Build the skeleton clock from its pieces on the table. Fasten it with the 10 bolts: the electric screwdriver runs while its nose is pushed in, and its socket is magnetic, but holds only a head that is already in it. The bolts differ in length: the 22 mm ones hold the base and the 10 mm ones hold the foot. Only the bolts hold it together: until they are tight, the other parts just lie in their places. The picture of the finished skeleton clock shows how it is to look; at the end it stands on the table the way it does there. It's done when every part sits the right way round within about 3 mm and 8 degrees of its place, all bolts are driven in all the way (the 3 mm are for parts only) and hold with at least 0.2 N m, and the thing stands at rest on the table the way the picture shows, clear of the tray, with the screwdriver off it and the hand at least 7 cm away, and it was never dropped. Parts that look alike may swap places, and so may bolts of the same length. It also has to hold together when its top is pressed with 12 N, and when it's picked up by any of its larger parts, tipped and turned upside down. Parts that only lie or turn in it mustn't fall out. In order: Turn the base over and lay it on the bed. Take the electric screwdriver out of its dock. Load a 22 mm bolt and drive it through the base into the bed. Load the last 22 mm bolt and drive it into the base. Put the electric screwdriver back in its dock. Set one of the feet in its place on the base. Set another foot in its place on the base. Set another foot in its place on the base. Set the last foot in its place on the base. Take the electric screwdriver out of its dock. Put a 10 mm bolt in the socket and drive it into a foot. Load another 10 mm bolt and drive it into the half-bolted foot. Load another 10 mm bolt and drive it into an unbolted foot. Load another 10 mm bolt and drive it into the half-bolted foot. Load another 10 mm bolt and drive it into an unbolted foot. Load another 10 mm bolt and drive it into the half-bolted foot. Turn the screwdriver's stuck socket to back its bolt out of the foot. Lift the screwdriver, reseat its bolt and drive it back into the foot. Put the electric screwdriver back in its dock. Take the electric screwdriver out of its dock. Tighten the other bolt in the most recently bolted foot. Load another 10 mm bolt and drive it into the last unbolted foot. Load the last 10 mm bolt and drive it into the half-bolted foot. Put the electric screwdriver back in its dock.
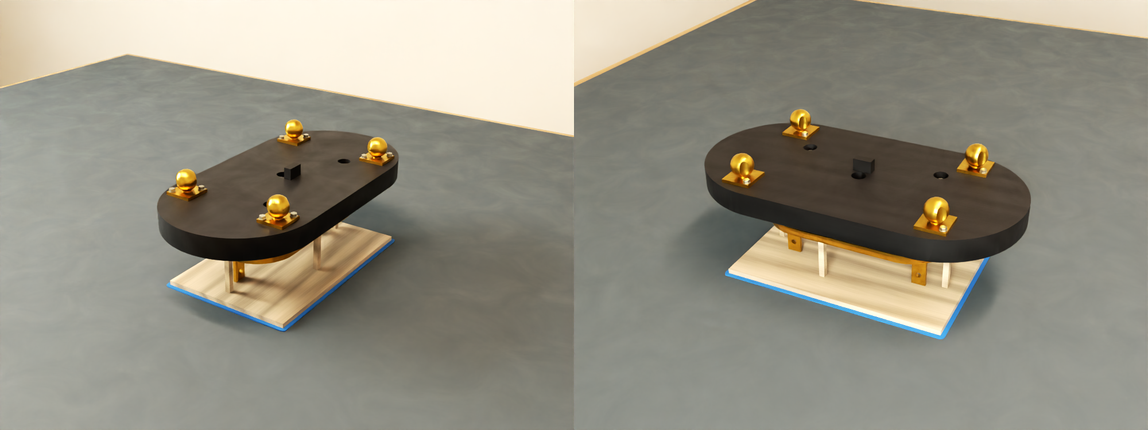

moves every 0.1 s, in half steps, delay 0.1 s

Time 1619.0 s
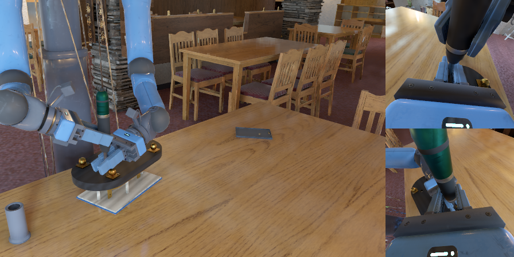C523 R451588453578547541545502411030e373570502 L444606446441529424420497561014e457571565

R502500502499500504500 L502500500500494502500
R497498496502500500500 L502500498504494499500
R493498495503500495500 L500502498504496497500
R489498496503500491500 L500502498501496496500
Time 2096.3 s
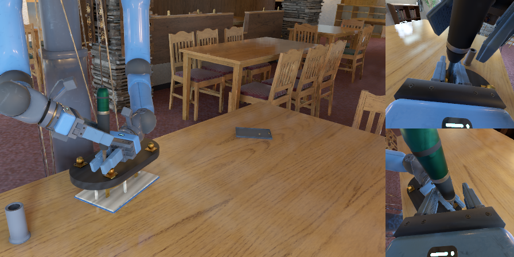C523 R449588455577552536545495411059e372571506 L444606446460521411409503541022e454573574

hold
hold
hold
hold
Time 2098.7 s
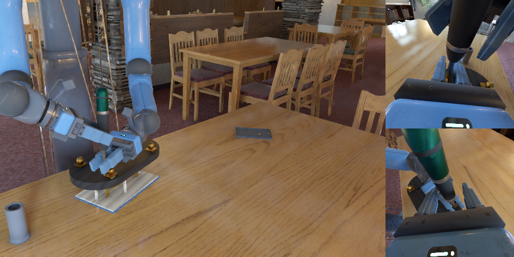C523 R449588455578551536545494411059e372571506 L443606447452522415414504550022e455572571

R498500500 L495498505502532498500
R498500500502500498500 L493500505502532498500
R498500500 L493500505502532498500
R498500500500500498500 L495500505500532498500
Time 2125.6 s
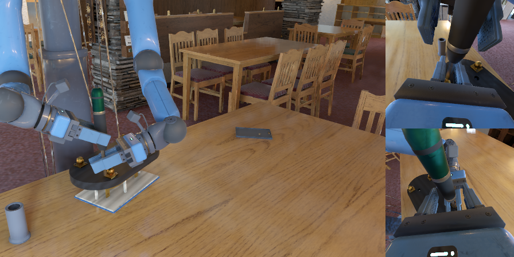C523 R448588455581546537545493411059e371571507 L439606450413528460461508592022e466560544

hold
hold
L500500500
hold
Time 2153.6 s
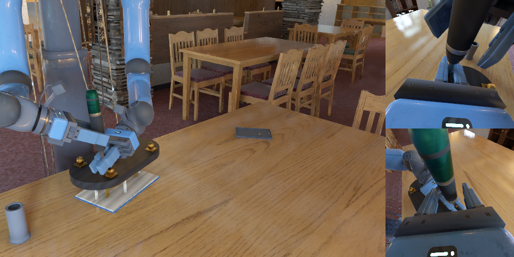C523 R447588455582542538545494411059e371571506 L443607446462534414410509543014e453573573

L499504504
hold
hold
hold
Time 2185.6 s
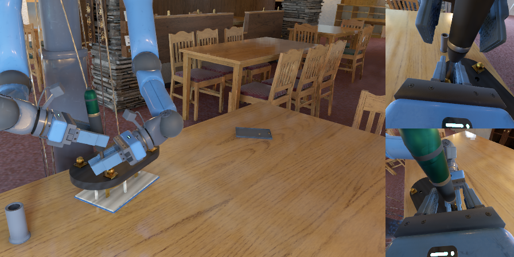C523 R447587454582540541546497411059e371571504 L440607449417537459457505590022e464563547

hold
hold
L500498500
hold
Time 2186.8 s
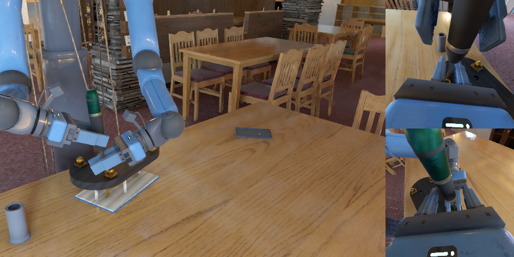C523 R447587454582540541546497411059e371571504 L439607450415537462461504592022e465561544

hold
hold
hold
hold
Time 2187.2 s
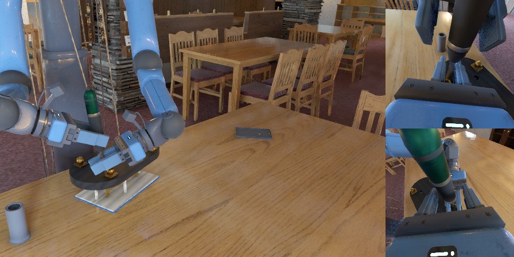C523 R447587454582540541546497411059e371571504 L439607450415537462461504592022e465561544

hold
hold
hold
L498498500500500500478
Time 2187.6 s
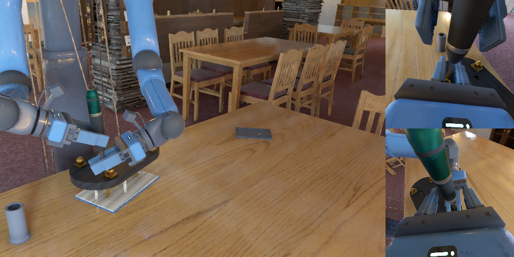C523 R447587454582540541546497411059e371571504 L439607450415537462461504592022e465561544

hold
hold
hold
hold
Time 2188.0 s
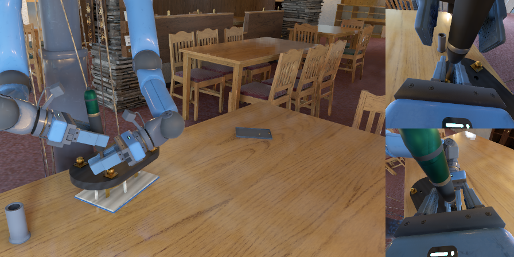C523 R447587454582540541546497411059e371571504 L439607450415537462461504592017e465561544

hold
hold
hold
hold
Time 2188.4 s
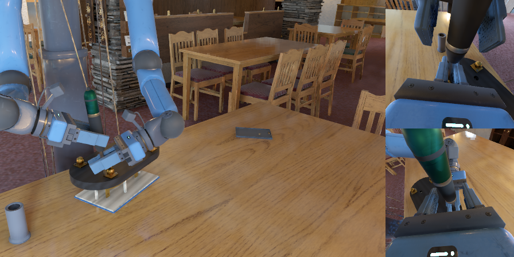C523 R447587454582540541546497411059e371571504 L439607450415537462461504592014e465561544

hold
L500500500500498500500
L502500500500492500500
L504500497500486500500
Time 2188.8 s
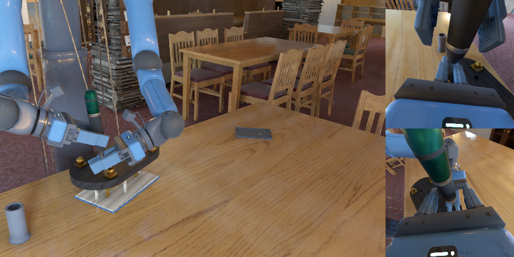C523 R447587454582540541546497411059e371571504 L439607450416537461459504591014e465561544

L504500497500484500500
L504500497500484500500
L504500497498482500500
L504500497500482500500
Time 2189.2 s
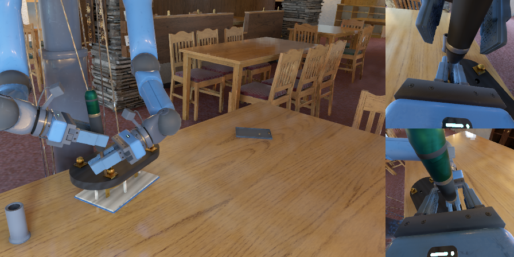C523 R447587454582540541546497411059e371571504 L440607449421537451449504586014e463564550

L504500497500484500500
L504500497500484502500
L504498497500482500500
L504500499500484500500
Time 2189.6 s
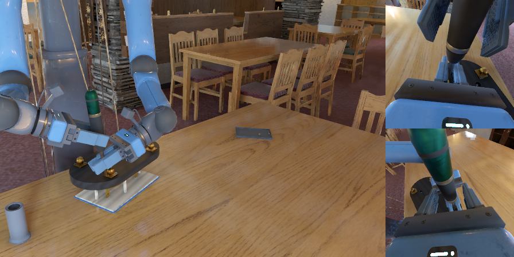C523 R447587454582540541546497411059e371571504 L440607448428537442439504579014e461567556

L504498499498484502500
L504500497500484502500
L504500497500484500500
L506500497500482500500
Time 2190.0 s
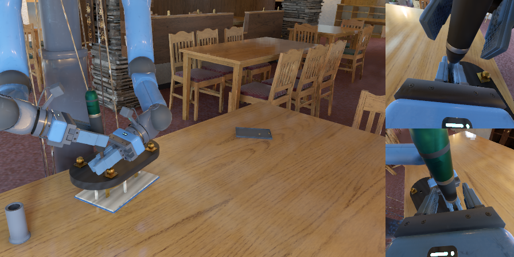C523 R447587454582540541546497411059e371571504 L441607447435537434430505571014e459569561

L506500499500484502500
L504500499500484502500
L504500499500484500500
L504500499500484500500
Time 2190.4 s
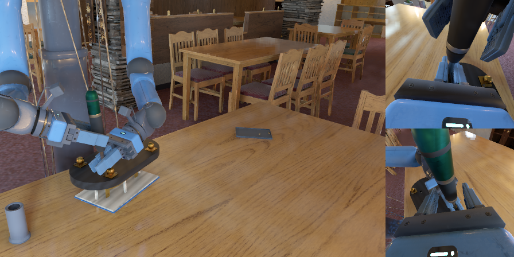C523 R447587454582540541546497411059e371571504 L442607447444537425421505561014e457571566

L504500499502484502500
L502502500502484502500
L502502500500484502500
L502502500500484502500
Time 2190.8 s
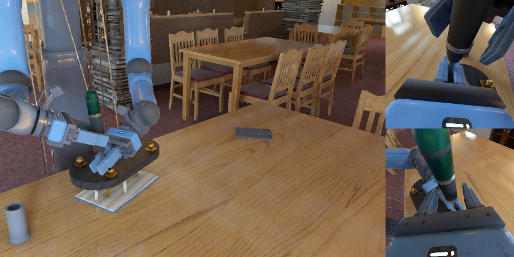C523 R447587454582540541546497411059e371571504 L443607446454537419414506551014e455572570

L504502499500484502500
L502500500502488502500
L500500500502492502500
L500500500
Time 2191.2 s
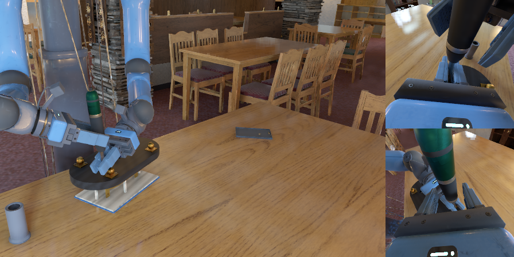C523 R447587454582540541546497411059e371571504 L444607446462537415410506543014e453573573

hold
hold
hold
hold
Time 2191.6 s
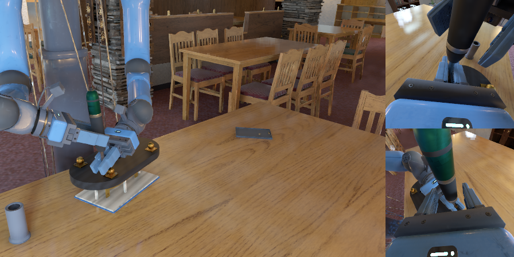C523 R447587454582540541546497411059e371571504 L444607446463537415409506542014e453573574

hold
hold
hold
hold
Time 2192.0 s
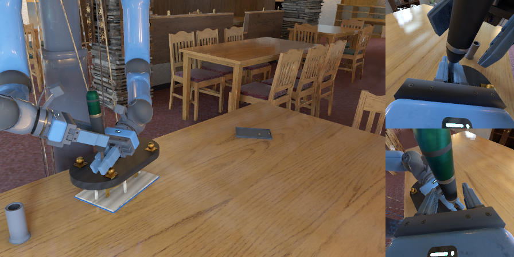C523 R447587454582540541546497411059e371571504 L444607446463537415409506542014e453573574

hold
hold
hold
hold
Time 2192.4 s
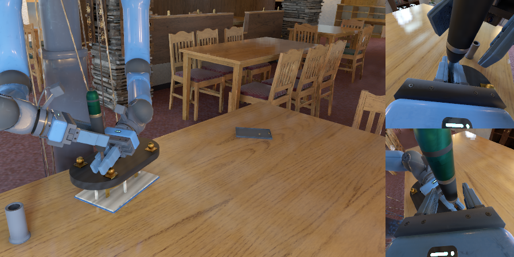C523 R447587454582540541546497411059e371571504 L444607446463537415409505542014e453573574

hold
hold
hold
hold
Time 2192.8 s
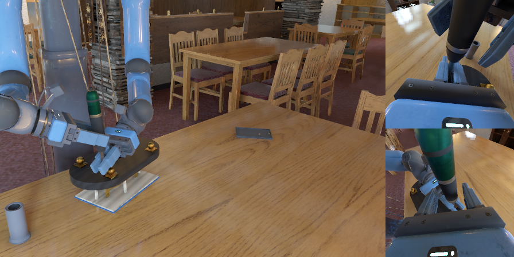C523 R447587454582540541546497411059e371571504 L444607446463537415409505542014e453573574

hold
hold
hold
hold
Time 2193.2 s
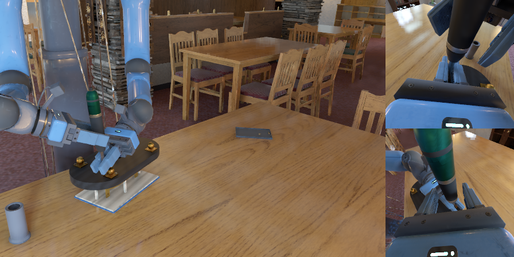C523 R447587454582540541546497411059e371571504 L444607446463537415409505542014e453573574

hold
hold
hold
hold
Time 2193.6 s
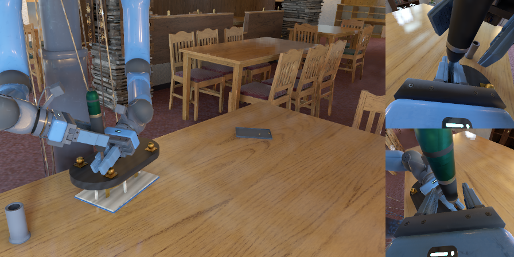C523 R447587454582540541546497411059e371571504 L444607446463537415409505542014e453573574

hold
hold
hold
hold
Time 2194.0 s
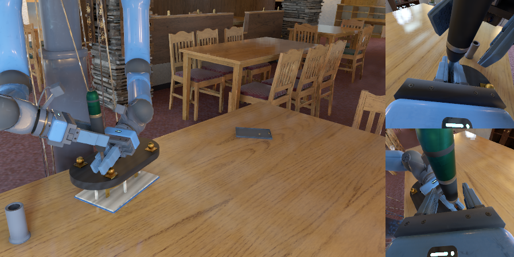C523 R447587454582540541546497411059e371571504 L444607446463538415409505542014e453573574

hold
hold
hold
hold
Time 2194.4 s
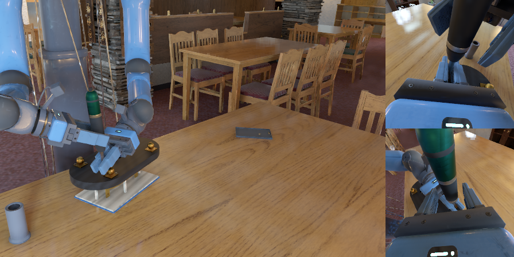C523 R447587454582540541546497411059e371571504 L444607446463537415409505542014e453573574

hold
hold
hold
hold
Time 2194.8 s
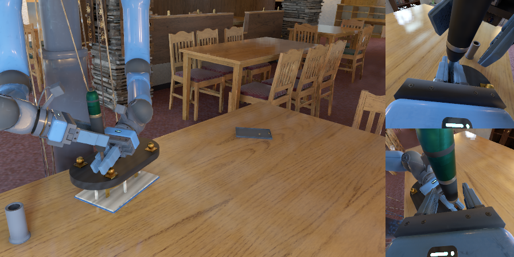C523 R447587454582540541546497411059e371571504 L444607446463537415409505541014e453573574

hold
hold
hold
hold
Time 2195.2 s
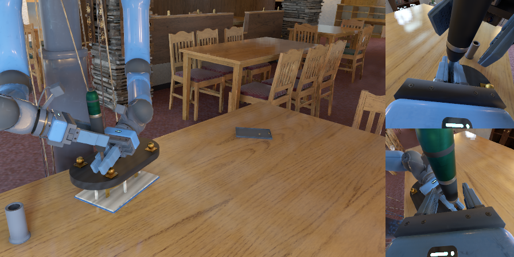C523 R447587454582540541546497411059e371571504 L444607446463537415409505542014e453573574

hold
hold
hold
hold
